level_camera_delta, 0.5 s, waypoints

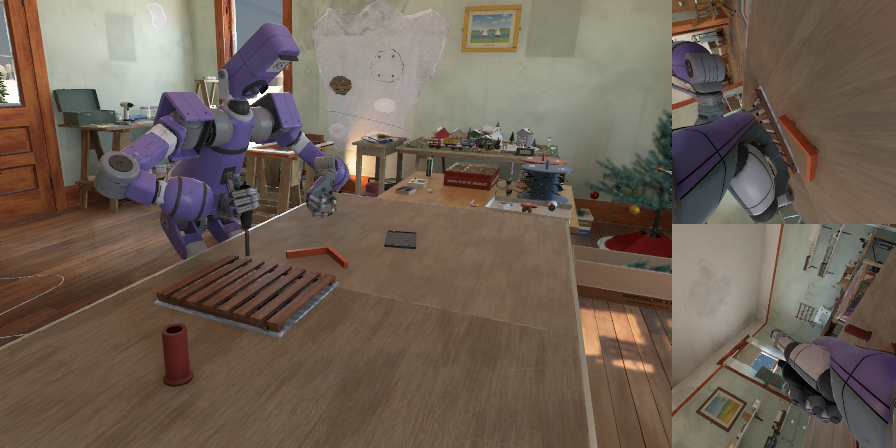R -170 264 1130, 90 -31 -30, -34 -10 -94, 0, tips 66 95 79, 21 34 77, 5 29 64, -11 28 61. L -8 386 1361, 55 38 -74, 84 -24 50, 0, tips 17 -41 107, 19 -51 108, 7 -45 63, -10 -43 56. Base. Camera 1237, 1 29 96, 100 -2 0

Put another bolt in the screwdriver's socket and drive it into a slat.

R554443543506478494500t498501500i500500496m500502497r500501498 L500500500t503485487i502509496m500500500r500500500
